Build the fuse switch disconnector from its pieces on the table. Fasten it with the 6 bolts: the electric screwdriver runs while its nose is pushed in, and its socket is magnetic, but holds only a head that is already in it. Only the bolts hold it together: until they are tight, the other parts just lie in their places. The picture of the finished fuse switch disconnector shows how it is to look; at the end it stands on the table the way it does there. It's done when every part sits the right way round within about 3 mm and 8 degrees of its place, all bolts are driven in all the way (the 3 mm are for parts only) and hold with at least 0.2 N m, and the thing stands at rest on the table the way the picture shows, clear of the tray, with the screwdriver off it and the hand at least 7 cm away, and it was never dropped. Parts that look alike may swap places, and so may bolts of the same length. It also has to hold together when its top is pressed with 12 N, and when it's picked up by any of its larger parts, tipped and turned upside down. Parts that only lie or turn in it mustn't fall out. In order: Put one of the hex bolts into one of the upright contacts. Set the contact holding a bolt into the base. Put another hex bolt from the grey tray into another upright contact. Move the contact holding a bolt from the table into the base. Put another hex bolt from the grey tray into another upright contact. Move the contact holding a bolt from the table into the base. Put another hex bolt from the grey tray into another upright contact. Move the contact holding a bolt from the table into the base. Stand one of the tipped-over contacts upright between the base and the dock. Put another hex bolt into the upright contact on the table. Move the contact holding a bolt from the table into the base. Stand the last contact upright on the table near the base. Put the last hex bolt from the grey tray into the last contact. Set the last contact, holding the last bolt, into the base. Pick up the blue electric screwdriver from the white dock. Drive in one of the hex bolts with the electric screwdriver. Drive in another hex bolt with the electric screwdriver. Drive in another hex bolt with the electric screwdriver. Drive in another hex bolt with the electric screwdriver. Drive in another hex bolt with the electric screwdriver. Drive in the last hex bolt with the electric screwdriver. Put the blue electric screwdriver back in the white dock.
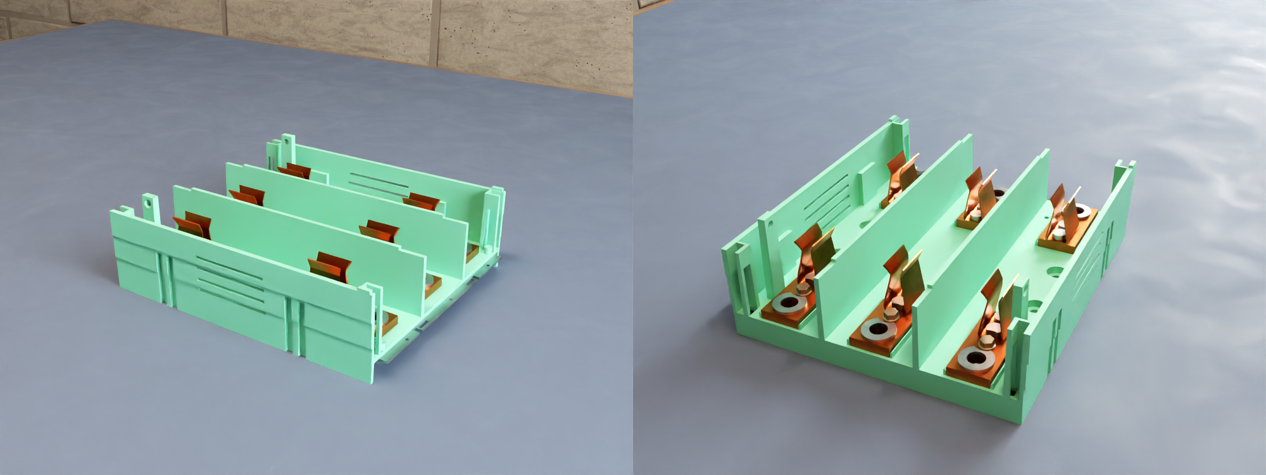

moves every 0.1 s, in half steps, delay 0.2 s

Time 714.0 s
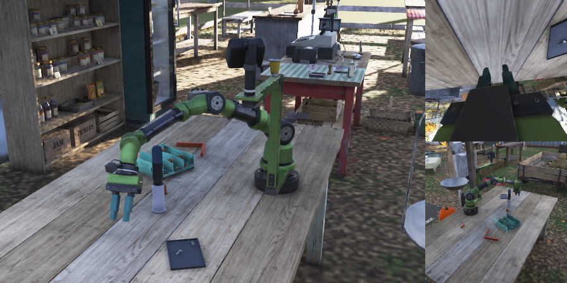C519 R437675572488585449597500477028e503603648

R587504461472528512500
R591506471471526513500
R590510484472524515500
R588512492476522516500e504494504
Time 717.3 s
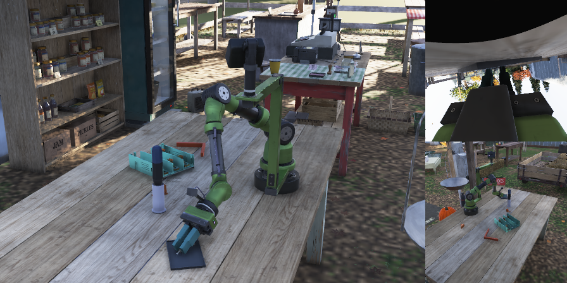C519 R479689559447549431580500440017e506599646

hold
hold
hold
hold
hold
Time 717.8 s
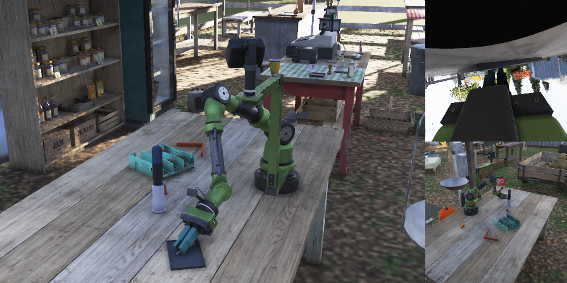C519 R479689559447549431580500440008e506599646

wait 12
R500496500
R500486500
R497470500
R487456499503500497500
R467452496508502494500
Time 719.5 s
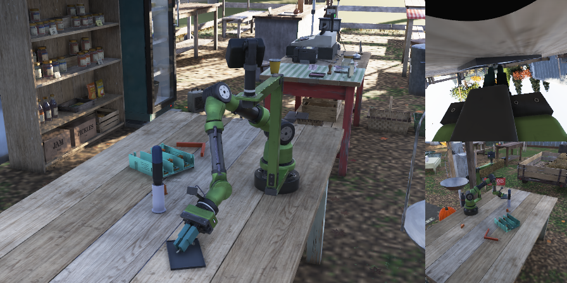C519 R479687559447549431580500440008e506598647

R439458494515504490500
R422468495518504487500
R418476502517502485500
R424482507515502487500
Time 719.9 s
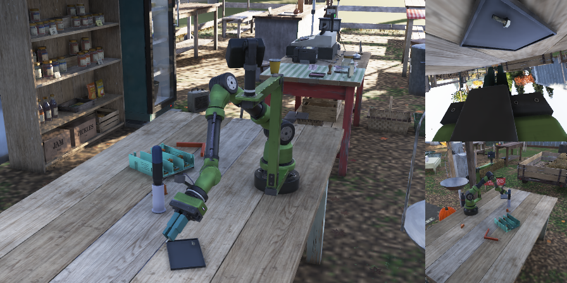C519 R469678558449557436578500438008e512590649

R444486507511502491500
R469490504507502496500
R479494505504502496500
R478496506504500496500
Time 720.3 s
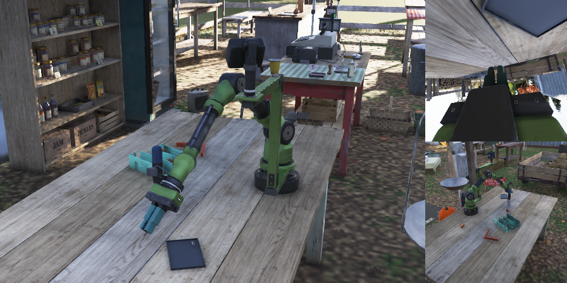C519 R455674559454567442578500437008e519588642

R478500509507502496500e490506502
R478500509507502496500
R473496511507504496500
R472496512506502497500
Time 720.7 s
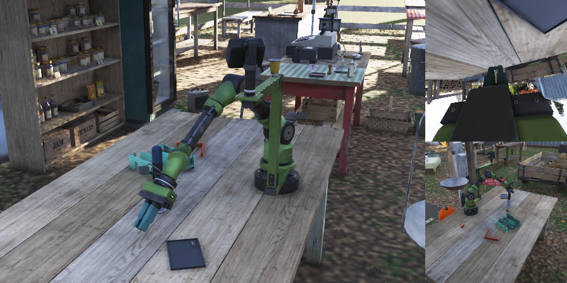C519 R451674560456570445578499437008e521589639

R468496516508502494500
R447496535515502487500
R429496554521504481500
R425496570522506480500
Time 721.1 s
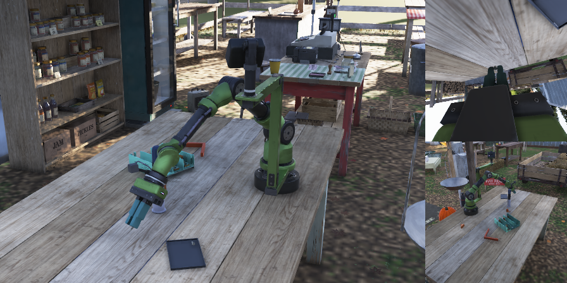C519 R444673564458576450576500435008e519591639

R435496579524506481500
R448496586525504480500
R462498591525504477500
R473500598525506477500
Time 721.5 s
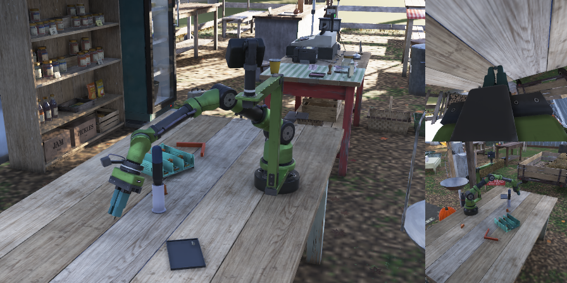C519 R429672580468588466574500432008e511598640

R483500605524506478500
R498502609522506477500
R511504607522506477500
R521504606522504477500
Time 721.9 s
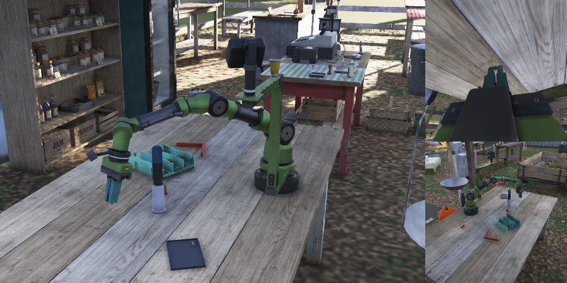C519 R424671601483597483571500430008e504604644

R532504603522504477500
R542504601522504477500
R550506595522504477500
R557508591521504478500
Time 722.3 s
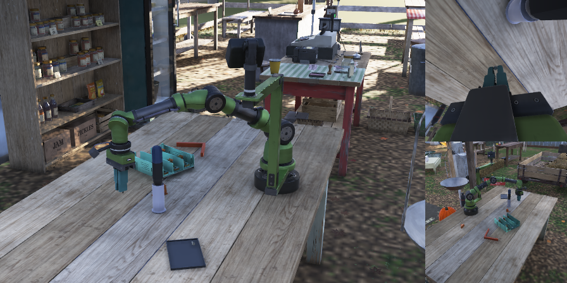C519 R430672624500600499568500427008e503602649

R561510586519504480500e516466518
R561510578517504483500
R558512567515504484500
R552516555512502487500
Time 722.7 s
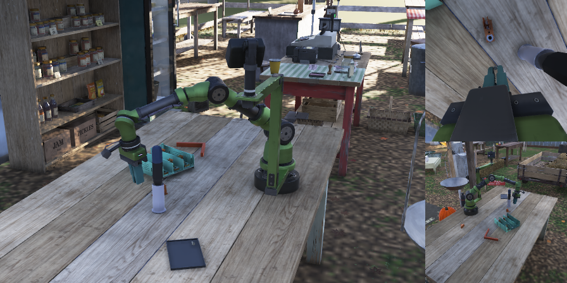C519 R442674643515598513566500425008e505595653

R543520539508500488500
R526526522506500494500
R513528510503502497500
R504522501
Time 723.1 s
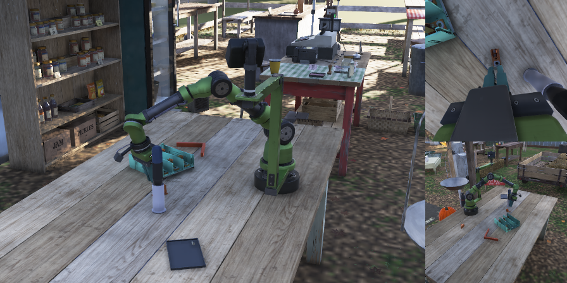C519 R452677654524595520565500424008e508591655

R501512499
hold
R500502500
hold
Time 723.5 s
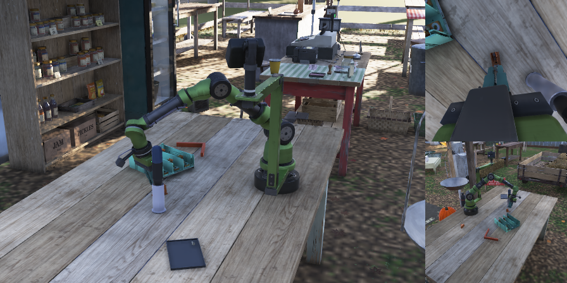C519 R453681654525595520564500423008e508592654

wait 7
R501504501
R501512501
R503522503
R504528504
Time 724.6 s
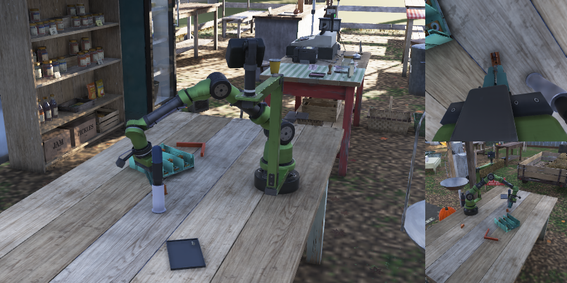C519 R453682655524595520564500423008e508592654

R504526504
R503520500
R500512500
R500508500
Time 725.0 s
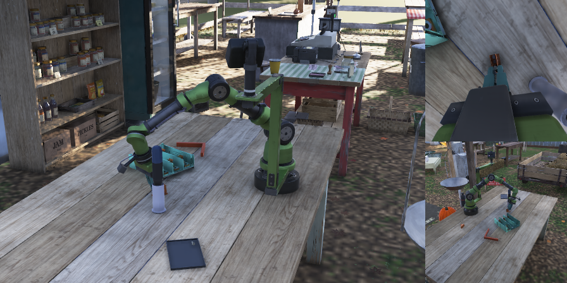C519 R454687655525595520564500423008e506593654

R500506500
R500506500
R500504500
R500504500
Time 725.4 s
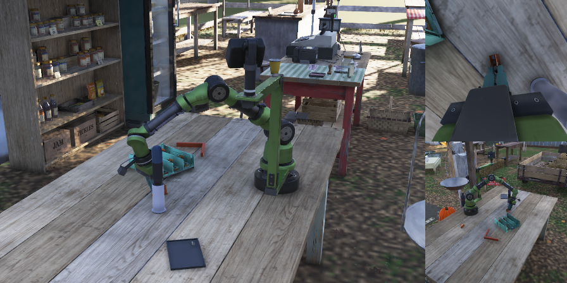C519 R454689655525595520564500423008e506594653

hold
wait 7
R500500500500498500516
hold
hold
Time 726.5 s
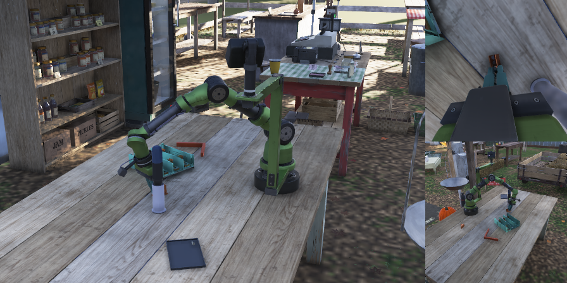C519 R454690655525595520564500423008e506595653

hold
hold
hold
R501500501499502501500
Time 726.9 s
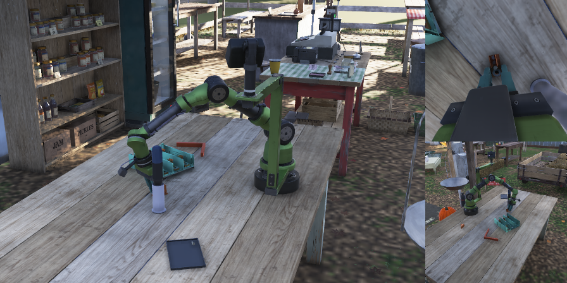C519 R454690655524595521565500424024e506595653

R504500504496502504500
R507500507492500512500
R513502510488500516500
R514500511483500517500
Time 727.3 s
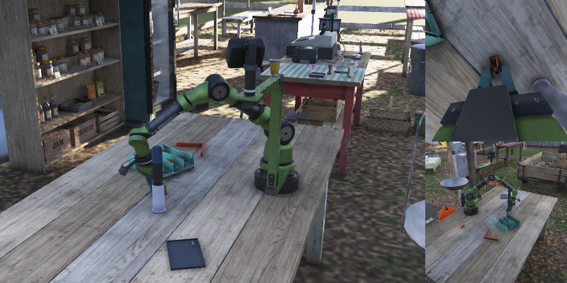C519 R454690656522596518564500423024e506593654

R516498512483500517500
R514496514485500519500
R513496512485500519500
R510498510488500516500
